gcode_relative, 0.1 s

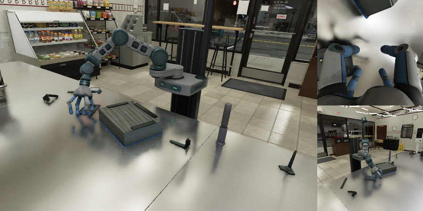R 695 -221 795, 43 26 -86, 89 -29 36, 84, tips 0 -51 156, 52 0 158, 0 52 157, -50 0 157. Base. Camera 1308 776 1358, -74 -53 -41, -60 80 5

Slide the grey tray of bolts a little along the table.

G91 G1 X-0.9 Y-1.5 Z0.8 A0.0 B0.0 C0.0 S87.2
M100 (ring) -1.6 0.0 0.6
